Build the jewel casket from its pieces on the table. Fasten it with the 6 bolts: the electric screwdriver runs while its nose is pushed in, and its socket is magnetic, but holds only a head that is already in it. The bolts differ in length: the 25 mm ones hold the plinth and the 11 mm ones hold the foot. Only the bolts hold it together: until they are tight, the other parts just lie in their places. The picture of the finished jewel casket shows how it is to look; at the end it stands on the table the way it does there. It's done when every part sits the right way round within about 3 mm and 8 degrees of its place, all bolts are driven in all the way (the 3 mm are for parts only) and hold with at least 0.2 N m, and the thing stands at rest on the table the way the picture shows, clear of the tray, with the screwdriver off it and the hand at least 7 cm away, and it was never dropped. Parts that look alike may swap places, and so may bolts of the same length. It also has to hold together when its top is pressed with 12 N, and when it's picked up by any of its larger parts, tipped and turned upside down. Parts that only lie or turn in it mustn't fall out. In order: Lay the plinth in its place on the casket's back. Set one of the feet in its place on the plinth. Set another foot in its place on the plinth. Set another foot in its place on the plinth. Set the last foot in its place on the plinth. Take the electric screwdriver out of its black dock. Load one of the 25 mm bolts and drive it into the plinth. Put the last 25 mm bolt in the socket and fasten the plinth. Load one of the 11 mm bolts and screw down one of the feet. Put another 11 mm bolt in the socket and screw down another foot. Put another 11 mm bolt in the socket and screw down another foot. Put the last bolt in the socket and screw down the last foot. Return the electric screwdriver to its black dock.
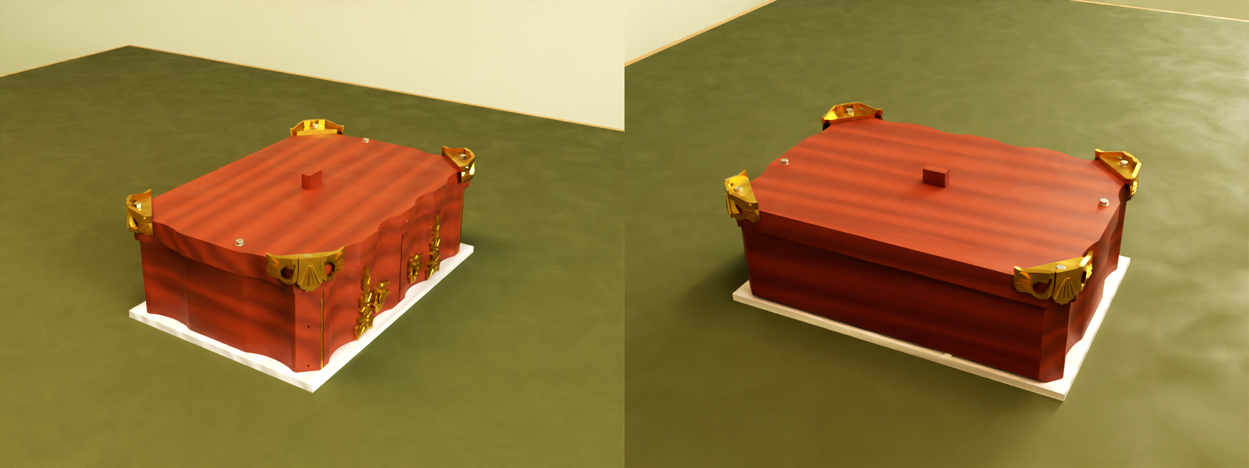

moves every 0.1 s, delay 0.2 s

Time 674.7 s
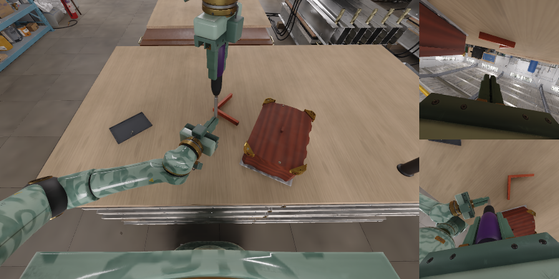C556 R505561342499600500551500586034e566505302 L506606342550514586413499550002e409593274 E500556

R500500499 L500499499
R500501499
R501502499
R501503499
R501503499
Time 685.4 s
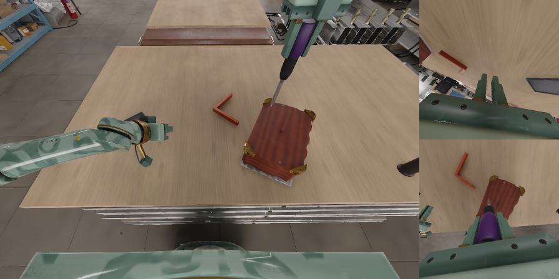C556 R553552347499600501600501509034e596498289 L461616340533573560405524522012e381566272 E500556

R549499506500525500500e519511492 L451502505475489508500
R549502506500525499500 L451501505476489509500
R545507504500524499500 L456504503477490509500
R539511502501521500500 L465507502480491509500
R528513502501515500500e512515497 L477509502486493507500
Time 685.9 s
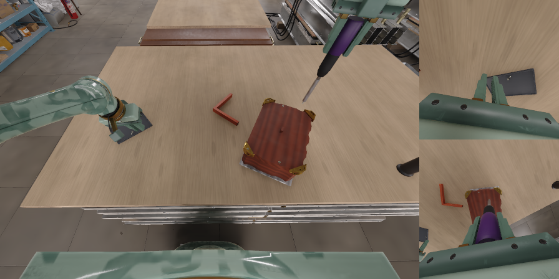C556 R583554352500600500590500457034e608505283 L431620343510598519401512491012e380553278 E500556

R514512501500509500500 L490510501493496504500
R504509500500505500500 L496509501497498502500
R500504499 L498505500
R500502499500501500500 L499503499499499501500
R500502500 L500502500
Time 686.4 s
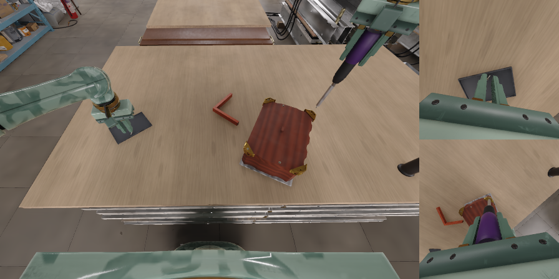C556 R593560352500600501579501439034e612509282 L423624343501600501402501481012e385554283 E500556

R500501500
L500500500
hold
hold
hold
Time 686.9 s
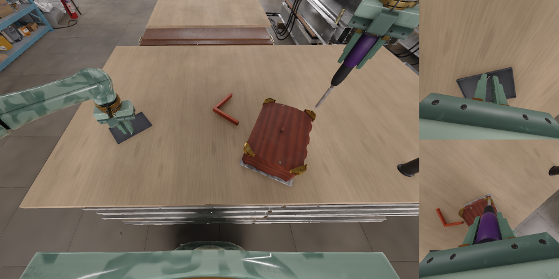C556 R593561352500600501579501438034e612510282 L423625344500600501402500480012e385554283 E500556

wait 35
R499500499
R499501498
R498502497
R498503496
R498504497
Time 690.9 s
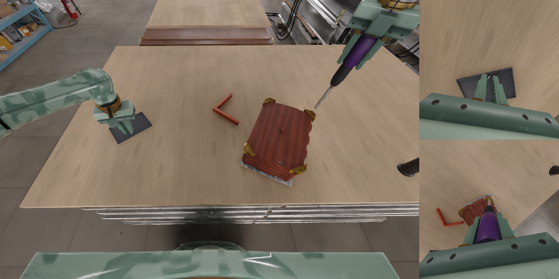C556 R593562352500600501579501438034e612510282 L423625344500600501402500480012e385554283 E500556

R499503498
R500503499
R500502499
R500502499
R499501499
